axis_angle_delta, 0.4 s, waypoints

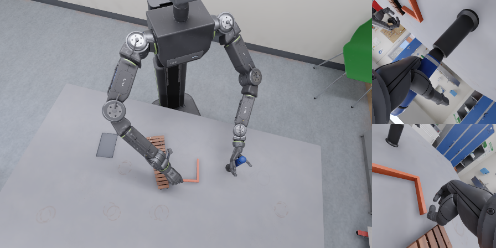R 620 -229 57, 12 7 -99, 89 44 14, 3, tips 14 28 90, 15 51 91, 5 37 62, -8 34 55, -17 33 50. L 714 97 140, 98 17 -10, -13 96 26, 81, tips 13 6 104, 18 -89 104, 3 -86 106, -11 -85 102, -24 -83 89. Base. Camera 757 -290 1137, -35 19 -92, 37 93 5

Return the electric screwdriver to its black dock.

right position: 0.0 0.0 0.0; rotation: -0.95 0.32 -0.01 0.1; gripper: 0.4; thumb: 0.0 0.0 0.0; index: -0.1 0.0 0.0; middle: 0.0 0.0 0.0; ring: 0.0 0.0 0.0; little: 0.0 0.0 0.0
left position: -0.8 -0.2 0.1; rotation: 0.25 0.77 -0.59 0.1; thumb: 0.0 0.3 -0.1; index: 0.1 -0.1 0.0; middle: 0.0 -0.2 0.0; ring: 0.0 -0.3 0.0; little: 0.0 -0.4 -0.2
base: 0.0 0.0 0.0
